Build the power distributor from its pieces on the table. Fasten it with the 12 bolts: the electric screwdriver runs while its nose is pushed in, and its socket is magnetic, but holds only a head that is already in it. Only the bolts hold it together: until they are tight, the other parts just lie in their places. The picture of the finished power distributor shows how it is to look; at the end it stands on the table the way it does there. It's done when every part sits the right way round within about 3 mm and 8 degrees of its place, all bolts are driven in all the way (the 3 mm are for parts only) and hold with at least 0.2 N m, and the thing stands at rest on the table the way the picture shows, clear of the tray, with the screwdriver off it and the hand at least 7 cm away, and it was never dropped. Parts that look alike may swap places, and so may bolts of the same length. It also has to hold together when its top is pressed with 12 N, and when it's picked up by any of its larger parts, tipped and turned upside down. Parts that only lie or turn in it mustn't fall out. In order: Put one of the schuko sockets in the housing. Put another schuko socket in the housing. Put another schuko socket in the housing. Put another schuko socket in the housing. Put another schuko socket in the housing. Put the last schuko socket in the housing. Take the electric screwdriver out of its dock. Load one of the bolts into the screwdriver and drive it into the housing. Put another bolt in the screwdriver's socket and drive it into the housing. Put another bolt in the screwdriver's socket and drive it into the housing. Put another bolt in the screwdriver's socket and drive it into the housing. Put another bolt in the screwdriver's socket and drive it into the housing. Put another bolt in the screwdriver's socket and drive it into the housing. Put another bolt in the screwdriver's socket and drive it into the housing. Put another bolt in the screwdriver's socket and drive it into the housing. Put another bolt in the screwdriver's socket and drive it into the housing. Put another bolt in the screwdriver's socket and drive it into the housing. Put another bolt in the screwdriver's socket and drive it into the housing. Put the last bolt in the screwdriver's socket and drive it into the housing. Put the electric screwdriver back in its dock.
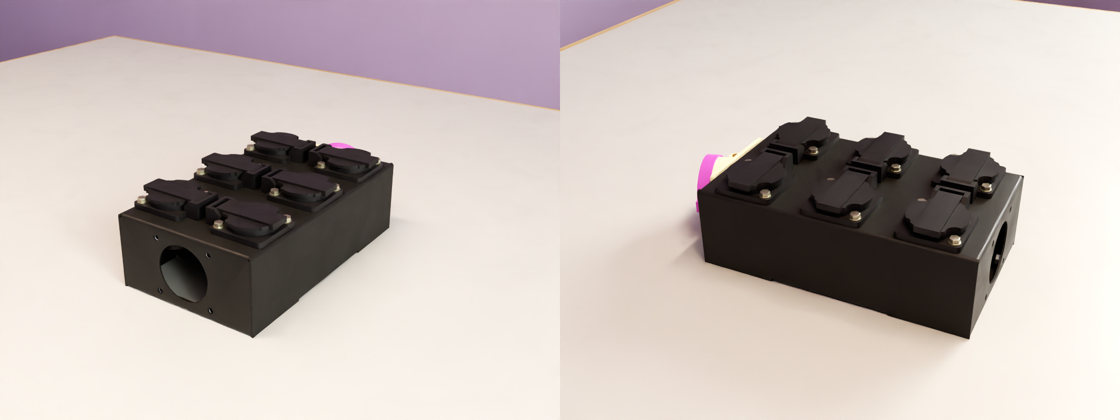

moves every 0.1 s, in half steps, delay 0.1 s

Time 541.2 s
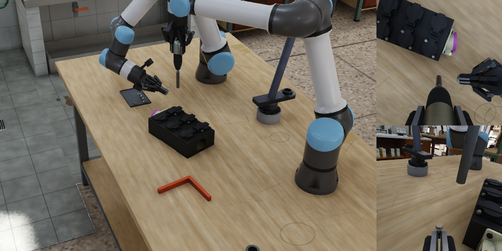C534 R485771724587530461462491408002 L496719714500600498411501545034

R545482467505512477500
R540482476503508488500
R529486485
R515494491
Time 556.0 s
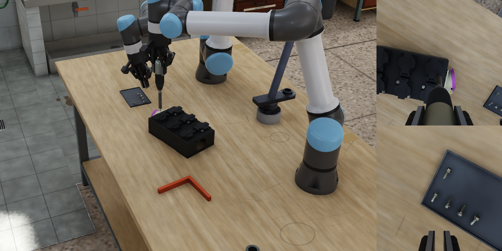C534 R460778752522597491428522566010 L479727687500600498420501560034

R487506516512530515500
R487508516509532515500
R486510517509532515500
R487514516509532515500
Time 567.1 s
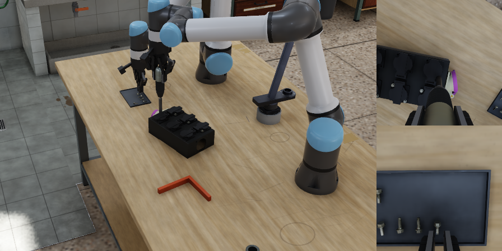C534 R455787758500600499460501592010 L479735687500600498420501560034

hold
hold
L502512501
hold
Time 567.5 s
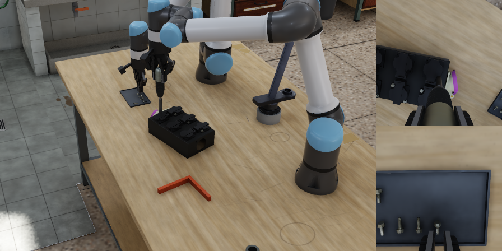C534 R455787758500600499460501592010 L479735687500600498420501560034

L500512500
L500512500
hold
L502514501
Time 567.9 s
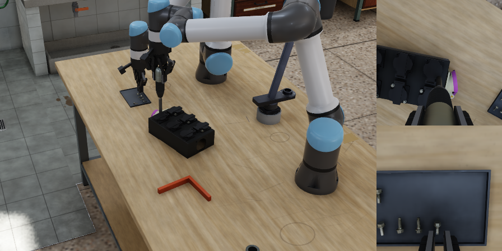C534 R455787758500600499460501592010 L479736687500600498420501560034

hold
L500512500
hold
hold
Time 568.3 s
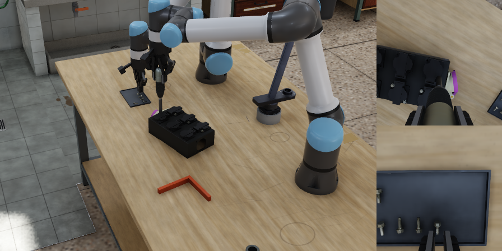C534 R455787758500600499460501592010 L479736687500600498420501560034

hold
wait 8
L500508500
L500500500
L500482500
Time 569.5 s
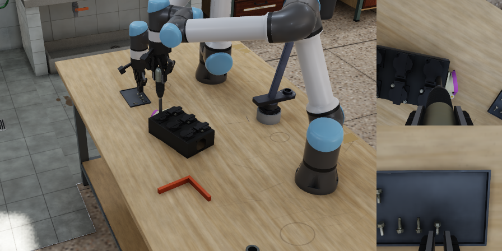C534 R455787758500600499460501592010 L479735687500600498420501560034

L503466502
L515452522500496500500
L526448544500492500500
L538458563500488500500
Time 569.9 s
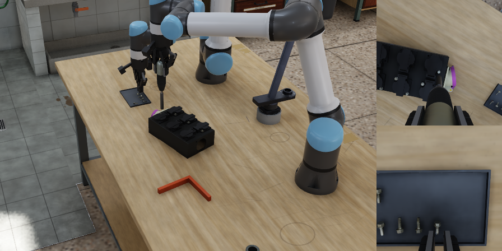C534 R455788758500600499460501592010 L482727692500600498418501558034

L546468576500486500500
L550476581500486500500
L548476579500486500500
L537482560501490498500
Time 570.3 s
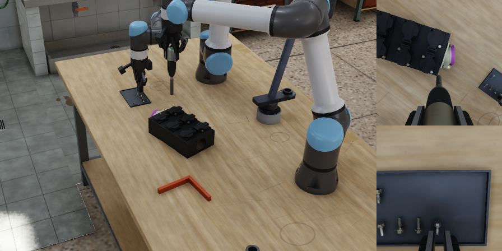C534 R455788758500600499460500592010 L493721709500600498413501548034

L526488541501494498500
L511494517
L502496504
hold
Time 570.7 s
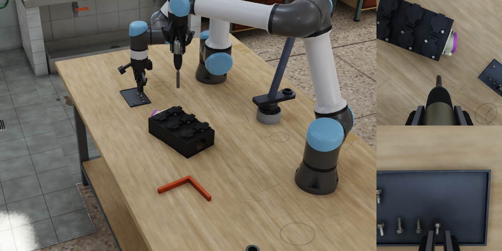C534 R455788758500600499460501592010 L496719714500600498411501546034

hold
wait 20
R501502498500502500500
R503504499
R503508499
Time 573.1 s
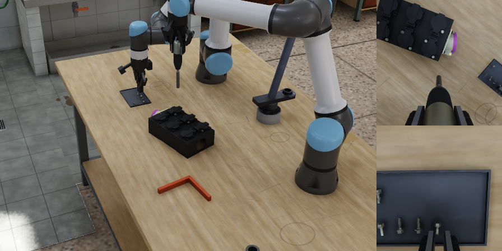C534 R455788758500600499461501592010 L496719714500600498411501546034

R500510500
R500510500
R500508500
R500508500
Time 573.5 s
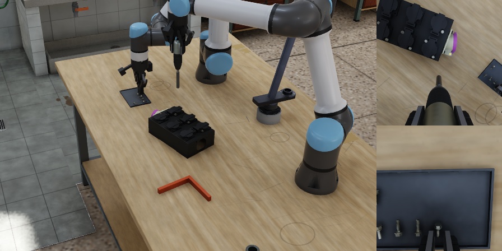C534 R455790758500600499461501592010 L496719714500600498411501546034

R500506500
R500506500
R500506500
R500500500
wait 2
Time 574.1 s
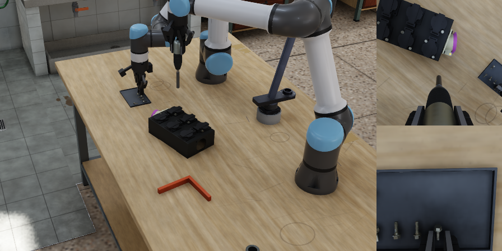C534 R455791758500600499461501592010 L496719714500600498411501546034

hold
hold
hold
R500500500500500500490
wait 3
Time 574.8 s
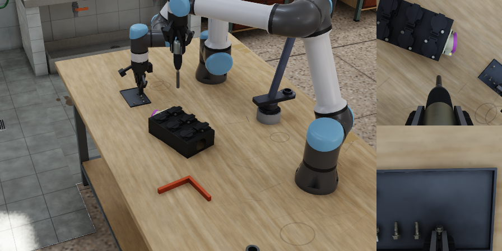C534 R455791758500600499461501592003 L496719714500600498411501546034

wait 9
R500496500
R501484498
R502472497499496497500
R507466493497486493500
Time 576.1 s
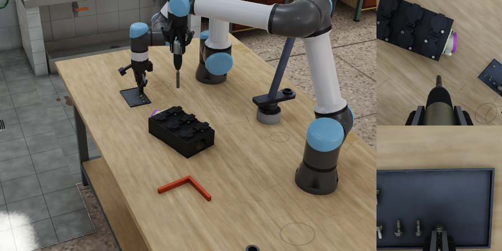C534 R455787757500600499460501592003 L496719714500600498411501546034

R512470489494476487500
R514478485494468484500
R513486484492468483500
R513492484489468483500
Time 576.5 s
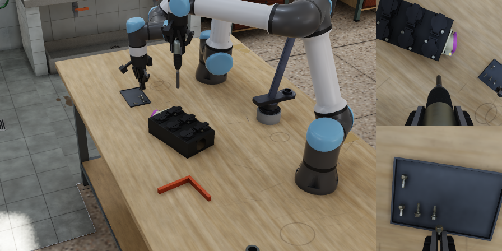C534 R458782754511599496442509581003 L496719714500600498411501546034

R513494484489468483500
R514494485489468483500
R514492485487470484500
R513494484485470486500
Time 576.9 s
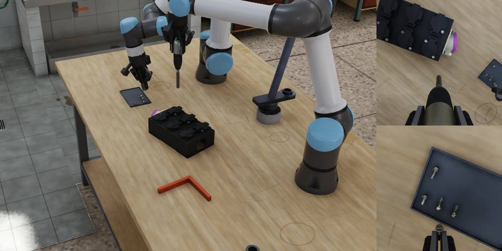C534 R461781751524597492426523563003 L496719714500600498411501546034

R513496484485470486500
R513496484484470485500
R514494485484470485500
R514494485481470485500
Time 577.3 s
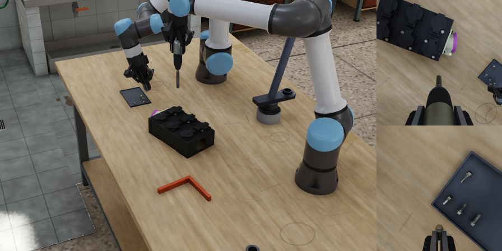C534 R464780748536592488417538541003 L496719714500600498411501546034

R514494485480472487500
R514494483480474487500
R514496483480474487500
R515494484478474486500
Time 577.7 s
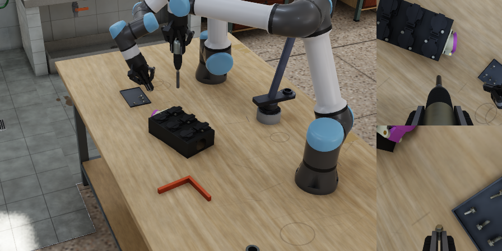C534 R467779744548586483415550516003 L496719714500600498411501546034

R515492484477474487500
R515492484477474487500
R515494484476476489500
R514494483474478488500
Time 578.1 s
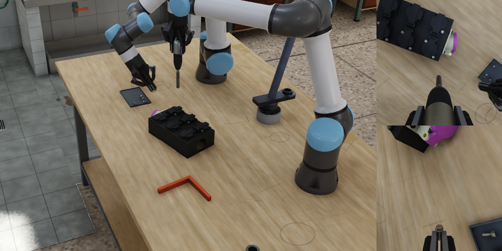C534 R471777740558579479419558490003 L496719714500600498411501546034

R515494481473478487500
R515494481472478489500
R515494481472478489500
R515494481471480490500
